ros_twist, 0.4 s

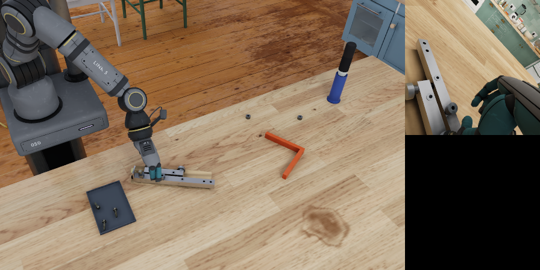R 481 219 50, -1 1 -100, 99 -14 -1, 10, tips 15 23 90, 15 55 91, 6 36 62. Base. Camera 1115 5 846, -62 36 -70, 49 87 1

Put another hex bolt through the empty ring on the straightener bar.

twist: {linear: {x: 0.002, y: -0.078, z: 0.000}, angular: {x: 0.05, y: 0.06, z: 0.86}}
gripper: {position: 0.008}
thumb: {thumb_x: 0.000, thumb_y: -0.006, thumb_z: 0.003}
index: {index_x: 0.000, index_y: 0.003, index_z: 0.003}
middle: {middle_x: -0.002, middle_y: 0.000, middle_z: 0.004}
cmd_vel: {linear: {x: 0.000, y: 0.000}, angular: {z: 0.000}}
